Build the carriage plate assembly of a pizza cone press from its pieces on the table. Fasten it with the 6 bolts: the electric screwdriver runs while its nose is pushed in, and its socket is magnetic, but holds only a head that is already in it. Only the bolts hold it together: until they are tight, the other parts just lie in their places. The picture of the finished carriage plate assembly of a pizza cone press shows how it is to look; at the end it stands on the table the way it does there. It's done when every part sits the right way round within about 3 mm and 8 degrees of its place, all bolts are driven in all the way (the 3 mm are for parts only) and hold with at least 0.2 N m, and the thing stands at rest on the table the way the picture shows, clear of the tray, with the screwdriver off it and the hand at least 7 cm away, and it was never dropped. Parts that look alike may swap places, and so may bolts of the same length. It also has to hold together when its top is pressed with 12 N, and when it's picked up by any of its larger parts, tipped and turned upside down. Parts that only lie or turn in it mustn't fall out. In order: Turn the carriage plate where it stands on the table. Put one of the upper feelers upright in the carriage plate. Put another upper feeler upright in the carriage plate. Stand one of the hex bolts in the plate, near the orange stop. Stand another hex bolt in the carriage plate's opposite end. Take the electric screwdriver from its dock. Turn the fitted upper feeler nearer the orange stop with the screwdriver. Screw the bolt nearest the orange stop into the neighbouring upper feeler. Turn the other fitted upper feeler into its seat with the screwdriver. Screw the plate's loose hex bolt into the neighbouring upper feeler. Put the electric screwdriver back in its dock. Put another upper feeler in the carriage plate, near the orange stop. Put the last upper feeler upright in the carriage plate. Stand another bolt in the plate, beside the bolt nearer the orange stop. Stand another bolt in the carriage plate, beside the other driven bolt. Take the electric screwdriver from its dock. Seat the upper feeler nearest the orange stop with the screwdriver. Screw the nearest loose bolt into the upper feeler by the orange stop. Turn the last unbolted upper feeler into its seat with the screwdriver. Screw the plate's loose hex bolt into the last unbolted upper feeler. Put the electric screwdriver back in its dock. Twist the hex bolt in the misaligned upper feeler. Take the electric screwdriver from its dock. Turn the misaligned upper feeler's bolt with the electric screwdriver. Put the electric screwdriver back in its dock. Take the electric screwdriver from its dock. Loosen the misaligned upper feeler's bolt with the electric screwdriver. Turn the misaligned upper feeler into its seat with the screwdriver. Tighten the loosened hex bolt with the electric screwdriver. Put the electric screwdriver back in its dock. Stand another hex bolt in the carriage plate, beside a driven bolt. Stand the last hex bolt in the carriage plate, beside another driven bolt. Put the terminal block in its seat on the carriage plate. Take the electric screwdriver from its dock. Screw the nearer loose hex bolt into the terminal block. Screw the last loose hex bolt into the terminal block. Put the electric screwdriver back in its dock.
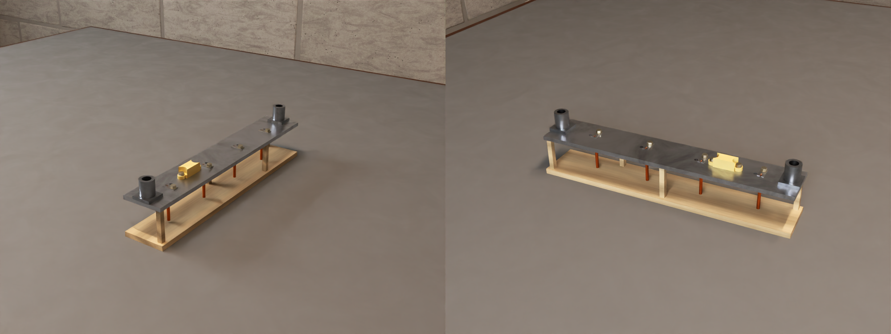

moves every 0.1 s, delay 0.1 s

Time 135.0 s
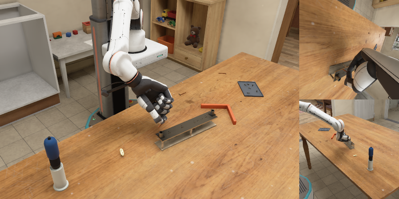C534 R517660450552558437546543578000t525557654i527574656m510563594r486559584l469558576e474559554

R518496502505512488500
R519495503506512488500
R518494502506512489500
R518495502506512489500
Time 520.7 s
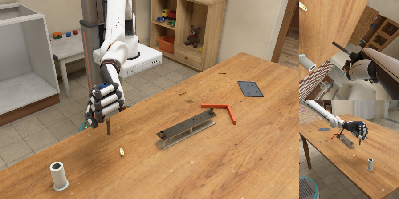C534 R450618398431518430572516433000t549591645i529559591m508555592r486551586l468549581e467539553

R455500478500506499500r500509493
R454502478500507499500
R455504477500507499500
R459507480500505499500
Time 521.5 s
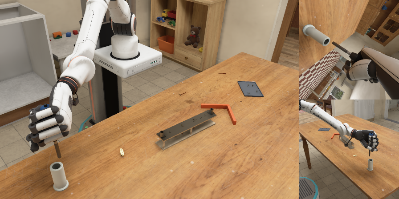C534 R413624380420520443559515421000t549591645i529559591m508555592r487551585l468549581e456555536

R498504498
R501502500
hold
Rm500510493
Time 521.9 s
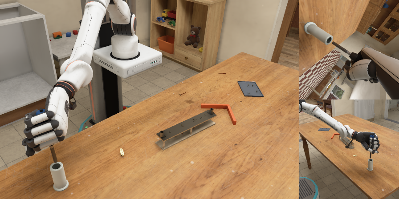C534 R411626379419519444559514420000t549591645i529559591m508555592r487551585l468549581e455557533

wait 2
Rr498509493
hold
R500498501500500499500
hold
R500498502
hold
Rr499509493
hold
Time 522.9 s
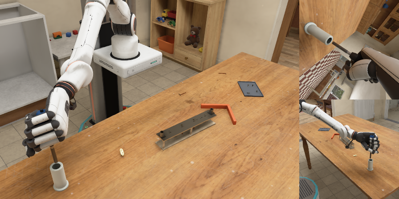C534 R411626379419519444559514420000t549591645i529559591m508555592r486551585l468549581e455557533

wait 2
R500500501
R499503502
R499508502499499499500
R499513502
R499518501
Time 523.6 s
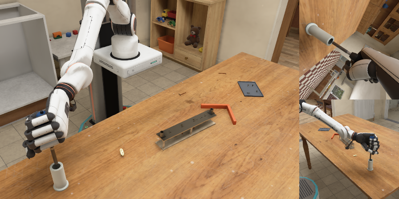C534 R411628379420519443559513421000t549591645i529559591m508555592r486551585l468549581e455558533

R499520501
R500523502
R501522502
R500521502
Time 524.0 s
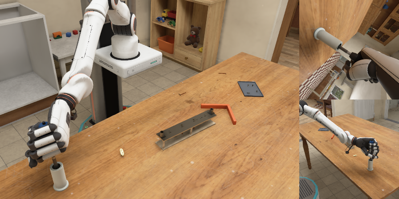C534 R411638379420519443559513421000t549591645i529559591m508555592r486551585l468549581e454563530

R499518502
R499512502
R500505502r500509493
hold
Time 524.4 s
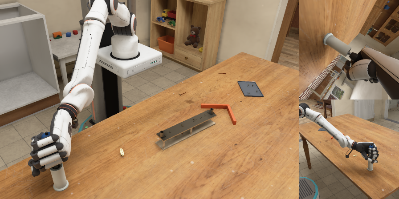C534 R411647379420518443559513421000t549591645i529559591m508555592r486551585l468549581e454567527

hold
R500498501
Rr499509493
hold
R501499502i501508493
R501500501
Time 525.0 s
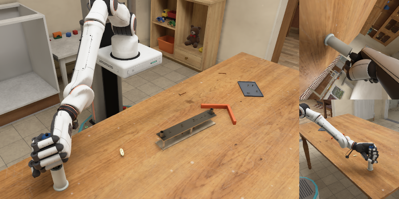C534 R411647379420518443559513421000t549591645i529559591m508555592r487551585l468549581e453567527

R501501501
R501502501
R501503501
R501503501501500499500
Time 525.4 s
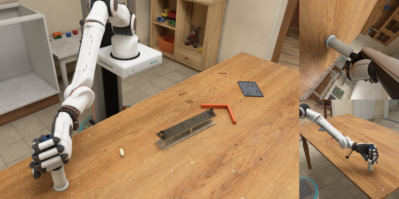C534 R411649379420519443559513421000t549591645i529559591m508555592r487551585l468549581e454568526

R501502501
R501502501r498509493
R500502501
R500501501
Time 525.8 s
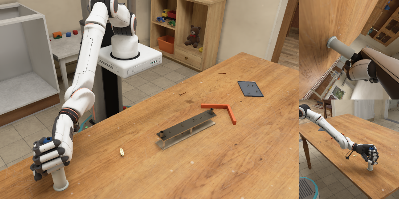C534 R411651379420519443559513421000t549591645i529559591m508555592r486551585l468549581e454569526

R500498501
hold
Ri500507492
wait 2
Rr499509493
R500498502500500500500i500501499m500501499r500502499l501502499
Rt499498502i500497506m500501500
